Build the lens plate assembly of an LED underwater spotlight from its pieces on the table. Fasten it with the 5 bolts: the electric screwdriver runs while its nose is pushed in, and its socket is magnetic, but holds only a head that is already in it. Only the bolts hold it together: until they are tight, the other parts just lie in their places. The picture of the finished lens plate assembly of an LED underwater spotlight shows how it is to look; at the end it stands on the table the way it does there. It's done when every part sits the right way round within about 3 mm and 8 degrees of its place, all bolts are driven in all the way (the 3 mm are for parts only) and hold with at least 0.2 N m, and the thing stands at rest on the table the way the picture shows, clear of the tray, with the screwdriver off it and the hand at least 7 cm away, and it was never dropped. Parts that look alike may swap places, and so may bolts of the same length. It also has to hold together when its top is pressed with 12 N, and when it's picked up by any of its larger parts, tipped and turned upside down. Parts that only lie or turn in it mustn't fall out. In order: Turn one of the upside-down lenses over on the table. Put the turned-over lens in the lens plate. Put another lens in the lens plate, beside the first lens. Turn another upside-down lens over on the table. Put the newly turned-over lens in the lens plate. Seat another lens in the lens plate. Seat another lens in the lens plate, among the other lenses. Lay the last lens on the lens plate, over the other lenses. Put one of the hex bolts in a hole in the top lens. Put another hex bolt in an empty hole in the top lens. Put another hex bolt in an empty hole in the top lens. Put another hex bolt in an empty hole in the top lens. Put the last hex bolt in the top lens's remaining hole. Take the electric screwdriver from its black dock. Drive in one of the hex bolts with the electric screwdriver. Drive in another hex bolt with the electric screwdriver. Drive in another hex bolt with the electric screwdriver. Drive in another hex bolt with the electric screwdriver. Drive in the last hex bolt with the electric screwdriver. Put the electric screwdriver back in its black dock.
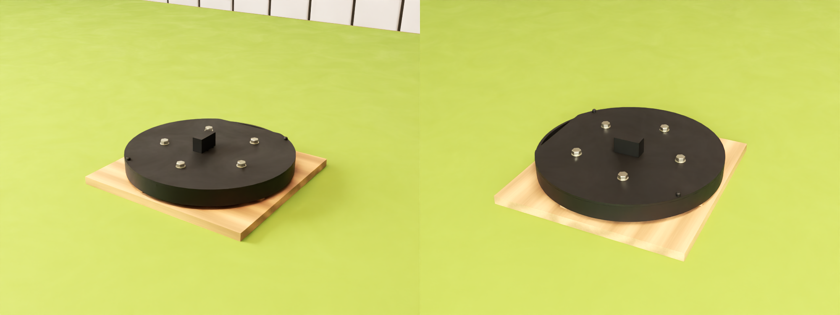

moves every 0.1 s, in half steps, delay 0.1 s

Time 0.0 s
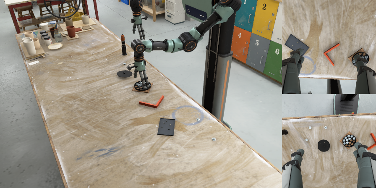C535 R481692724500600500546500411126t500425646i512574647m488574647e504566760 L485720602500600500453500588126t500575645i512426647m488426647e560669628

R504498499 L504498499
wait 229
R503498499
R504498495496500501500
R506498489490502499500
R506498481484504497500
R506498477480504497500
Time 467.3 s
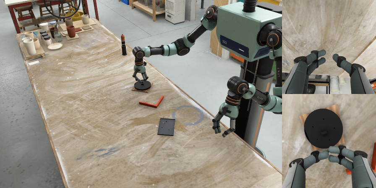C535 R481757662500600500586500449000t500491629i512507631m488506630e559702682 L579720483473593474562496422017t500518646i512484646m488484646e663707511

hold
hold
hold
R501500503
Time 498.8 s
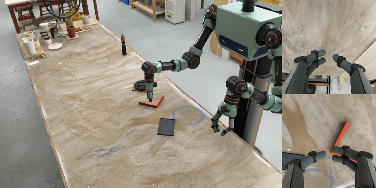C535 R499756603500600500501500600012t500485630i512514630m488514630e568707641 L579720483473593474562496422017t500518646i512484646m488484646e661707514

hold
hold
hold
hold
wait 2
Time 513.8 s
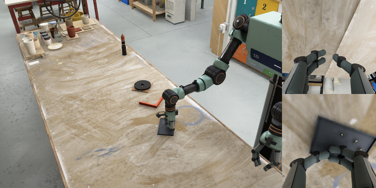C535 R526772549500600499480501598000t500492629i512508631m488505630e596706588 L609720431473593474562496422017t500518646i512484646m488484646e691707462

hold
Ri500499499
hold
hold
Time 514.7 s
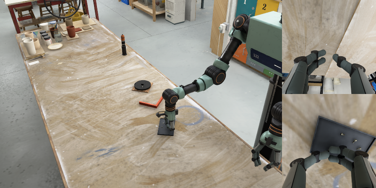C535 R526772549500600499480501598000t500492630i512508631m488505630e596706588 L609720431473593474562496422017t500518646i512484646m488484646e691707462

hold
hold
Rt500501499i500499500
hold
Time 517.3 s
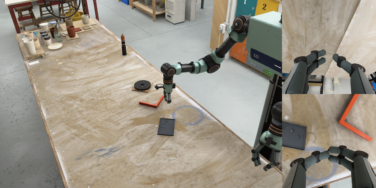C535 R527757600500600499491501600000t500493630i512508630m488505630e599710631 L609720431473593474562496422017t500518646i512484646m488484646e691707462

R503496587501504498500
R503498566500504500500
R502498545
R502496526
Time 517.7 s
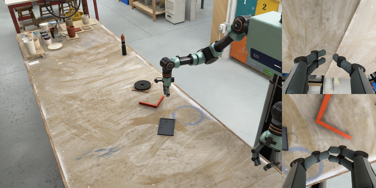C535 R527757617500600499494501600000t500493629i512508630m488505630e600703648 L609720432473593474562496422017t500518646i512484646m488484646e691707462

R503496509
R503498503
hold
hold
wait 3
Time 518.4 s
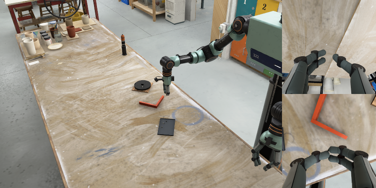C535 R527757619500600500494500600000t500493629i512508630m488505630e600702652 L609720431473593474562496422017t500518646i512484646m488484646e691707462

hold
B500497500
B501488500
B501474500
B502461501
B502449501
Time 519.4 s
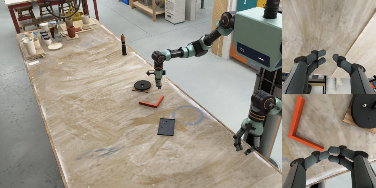C535 R513757643500600500494500600000t500493629i512508630m488505630e586702676 L595720456473593474562496422017t500518646i512484646m488484646e677707486

B502441501
B502450500
B502459500
B502473500
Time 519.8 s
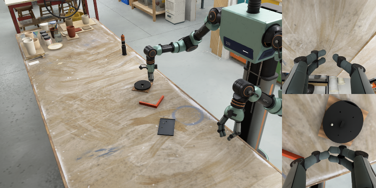C535 R500757665500600499494501600000t500493629i512508630m488505630e574702697 L583720478473593474562496422017t500518646i512484646m488484646e665707508

B501486500
hold
hold
hold
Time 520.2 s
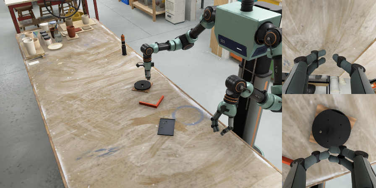C535 R496757671500600499494501600000t500493629i512508630m488505630e570702704 L579720484473593474562496422017t500518646i512484646m488484646e662706514

hold
hold
hold
hold
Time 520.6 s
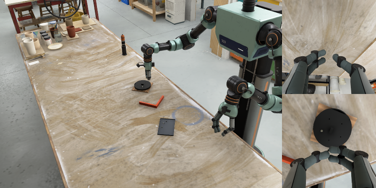C535 R497757671500600500494500600000t500493629i512508630m488505630e570702703 L579720483473593474562496422017t500518646i512484646m488484646e662707514

hold
hold
hold
hold
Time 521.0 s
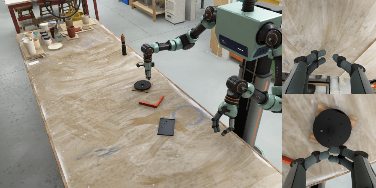C535 R497757671500600500494500600000t500493629i512508630m488505630e570702703 L579720483473593474562496422017t500518646i512484646m488484646e662707514

hold
hold
hold
R502500501
R504506499
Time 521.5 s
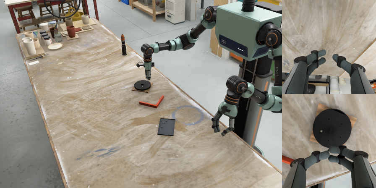C535 R497757671500600500494500600000t500493629i512508630m488505630e570702703 L579720483473593474562496422017t500518646i512484646m488484646e662707514

R504516499
R506526500
R506532500
R507532498500502500500
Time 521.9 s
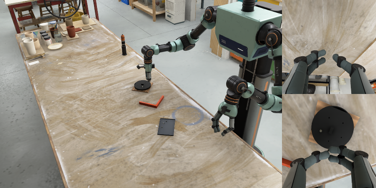C535 R497761671500600500494500600000t500493629i512508630m488505630e571703702 L579720483473593474562496422017t500518646i512484646m488484646e662707514

R505528497
R503518499
hold
R502500501
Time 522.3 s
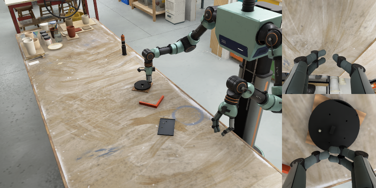C535 R498766670500600500495500600000t500493629i512508630m488505630e572705700 L579720483473593474562496422017t500518646i512484646m488484646e662707514

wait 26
R498500499
R494504500
R488508498
R485510495
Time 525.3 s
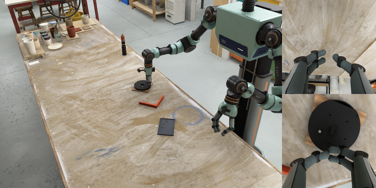C535 R497767670500600500495500600000t500493629i512508630m488505630e572705699 L579720483473593474562496422017t500518646i512484646m488484646e662707514

R487512496
R491512497
R496508499
R500504500
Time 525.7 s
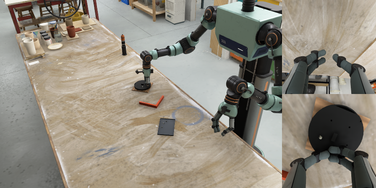C535 R494770669500600500495500600000t500493629i512508630m488505630e570706695 L579720483473593474562496422017t500518646i512484646m488484646e662707514

hold
hold
hold
hold
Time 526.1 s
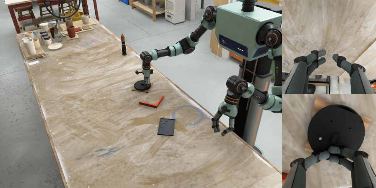C535 R494771669500600500495500600000t500493629i512508630m488505630e570706695 L579720483473593474562496422017t500518646i512484646m488484646e662707514

Rt500499500i500501500m500502500
Rt500496500i500503500m500505500
Rt500494500i500504500m500506500
Rm500505500
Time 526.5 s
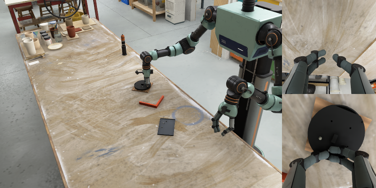C535 R494771669500600500495500600001t500491629i512509630m488508630e570706695 L579720483473593474562496422017t500518646i512484646m488484646e662707514

hold
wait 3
R502496501
R502494501
R502490501
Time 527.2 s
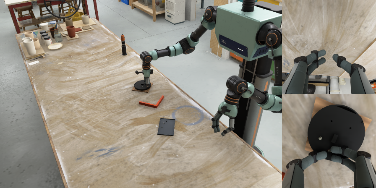C535 R494770669500600500495500600008t500487629i512512630m488512630e570706695 L579720483473593474562496422017t500518646i512484646m488484646e662707514

R504488501500498500500
R508488503498486499500
R513490506496474499500
R516494510494468500500
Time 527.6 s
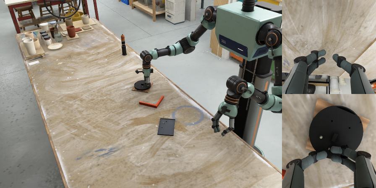C535 R495769669500600499491501600008t500487629i512512630m488512630e570706696 L579720483473593474562496422017t500518646i512484646m488484646e662707514

R516496508494468500500
R513498506496474499500
R509498503496480499500
hold
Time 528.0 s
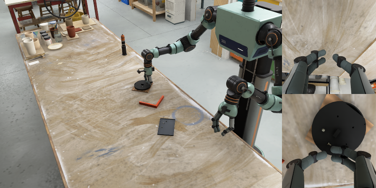C535 R497768671501600496470504595008t500487629i512512630m488512630e571704701 L579720483473593474562496422017t500518646i512484646m488484646e662707514

hold
hold
hold
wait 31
R498498499500514500500
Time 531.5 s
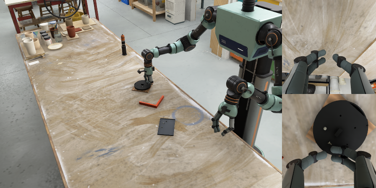C535 R498768671502600495466506594008t500487629i512512630m488512630e572704701 L579720483473593474562496422017t500518646i512484646m488484646e662707514

R495498496500534500500
R489498494500550500500
R487498494500556500500
R489498494500556500500
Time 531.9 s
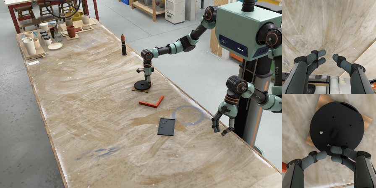C535 R496768670500600494491506599008t500487629i512512630m488512630e571704700 L579720483473593474562496422017t500518646i512484646m488484646e662707514

R490498492500554500500
R494500494500540500500
R499504497500520500500
R502508501
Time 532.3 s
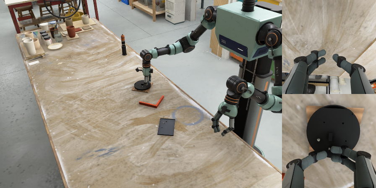C535 R494768669499600494523506597008t500487629i512512630m488512630e570705698 L579720483473593474562496422017t500518646i512484646m488484646e662707514

R501510503
R502506501
R505502497
R507498498
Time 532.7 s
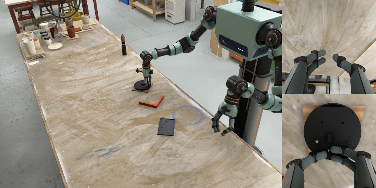C535 R494770669499600495525506597008t500487629i512512630m488512630e570705697 L579720483473593474562496422017t500518646i512484646m488484646e662707514

hold
hold
R500498500
R497494501
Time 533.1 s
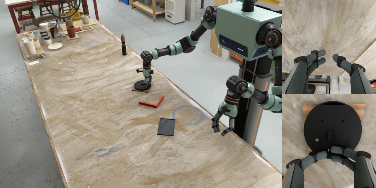C535 R495770669499600495524506597008t500487629i512512630m488512630e570705697 L579720483473593474562496422017t500518646i512484646m488484646e662707514

R499490502
R508488501
R523488499
R525490502500482500500
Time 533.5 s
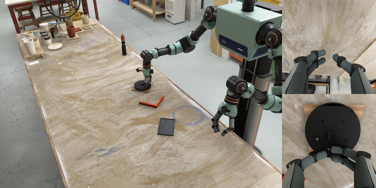C535 R495769668499600494524506597008t500487629i512512630m488512630e570705698 L579720483473593474562496422017t500518646i512484646m488484646e662707514

R516494508500456500500
R505498510500438500500
R503500509500434500500
R502498507500450500500
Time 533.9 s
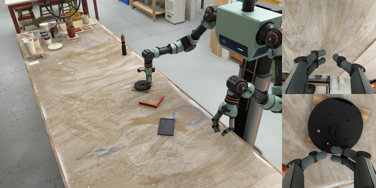C535 R498768670500600495492506600008t500487629i512512630m488512630e572704701 L579720483473593474562496422017t500518646i512484646m488484646e662707514

R503498503500474500500
hold
R502498501
hold
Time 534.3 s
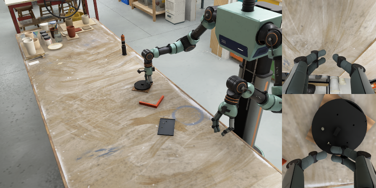C535 R498768670502600495475506597008t500487629i512512630m488512630e572704701 L579720483473593474562496422017t500518646i512484646m488484646e662707514

hold
hold
hold
hold
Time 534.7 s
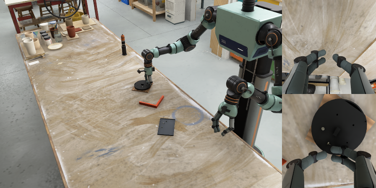C535 R498768670502600495476506597008t500487629i512512630m488512630e572704701 L579720483473593474562496422017t500518646i512484646m488484646e662707514

hold
hold
hold
hold
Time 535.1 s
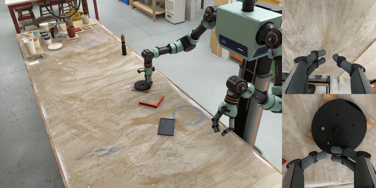C535 R498768670502600495476506597008t500487629i512512630m488512630e572704701 L579720483473593474562496422017t500518646i512484646m488484646e662707514

hold
hold
hold
hold
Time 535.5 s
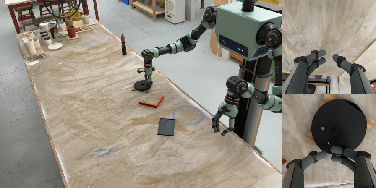C535 R498768670502600495476506597008t500487629i512512630m488512630e572704701 L579720483473593474562496422017t500518646i512484646m488484646e662707514

hold
hold
hold
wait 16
R501502498
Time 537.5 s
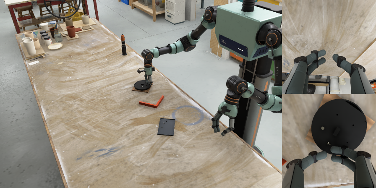C535 R498768670502600495476506597008t500487629i512512630m488512630e572704701 L579720483473593474562496422017t500518646i512484646m488484646e662707514

R502506494
R502508494
R501506498
hold
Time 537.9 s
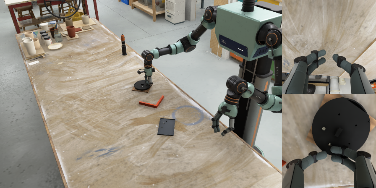C535 R498770669502600495476506597008t500487629i512512630m488512630e572705700 L579720483473593474562496422017t500518646i512484646m488484646e662707514

R502500501
R502500501
hold
hold
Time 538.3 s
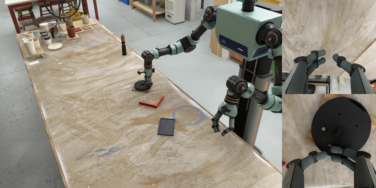C535 R498770670502600495476506597008t500487629i512512630m488512630e572705699 L579720483473593474562496422017t500518646i512484646m488484646e662707514

R502498501
R502500501
hold
R502500501
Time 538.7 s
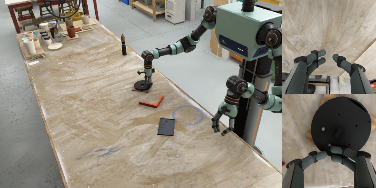C535 R498771670502600495476506597007t500487629i512512630m488512630e572705699 L579720483473593474562496422017t500518646i512484646m488484646e662707514

hold
hold
hold
hold
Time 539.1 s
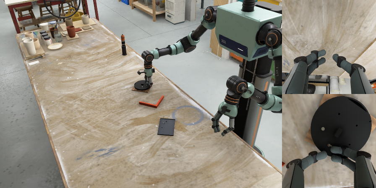C535 R498771670502600495476505597008t500487629i512512630m488512630e572705699 L579720483473593474562496422017t500518646i512484646m488484646e662707514

hold
hold
hold
R502498501
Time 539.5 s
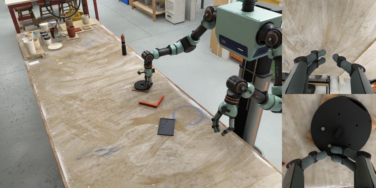C535 R498771670502600495476506597008t500487629i512512630m488512630e572705699 L579720483473593474562496422017t500518646i512484646m488484646e662707514

R504498501
Ri500501501
hold
hold
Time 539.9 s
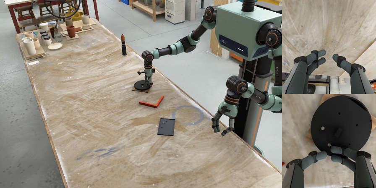C535 R498771670501600495476506597008t500487629i512512631m488512630e572705700 L579720483473593474562496422017t500518646i512484646m488484646e662707514

hold
hold
hold
R501498503
